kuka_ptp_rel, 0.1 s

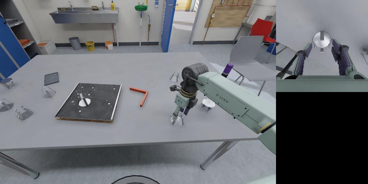R joints 89 98 -85 114 -81 91 -10, 610 -232 61, 0 0 -100, 58 -81 0, 62. Torso joints 580. Base. Camera 240 -4 556, 74 -3 -67, -4 -100 0

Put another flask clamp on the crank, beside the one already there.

PTP_REL {A1 -0.02, A2 0.06, A3 0.06, A4 -0.07, A5 0.11, A6 0.07, A7 -0.05}
GRIP(36.0)
